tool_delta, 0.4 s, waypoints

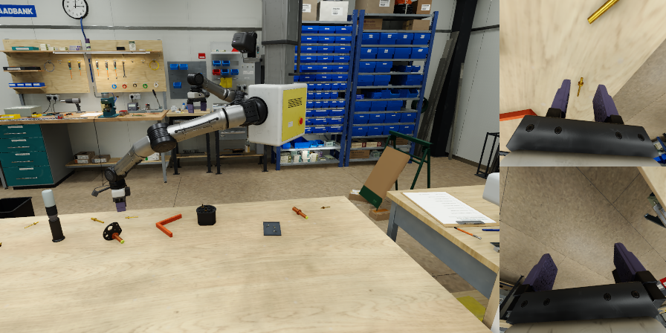R -309 219 1721, 0 100 0, -55 0 -83, 94. L -623 621 1265, 0 100 0, -34 0 94, 40. Base. Camera 689, 0 32 95, 100 1 0

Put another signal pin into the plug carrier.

L499500514500500500484 B500500500
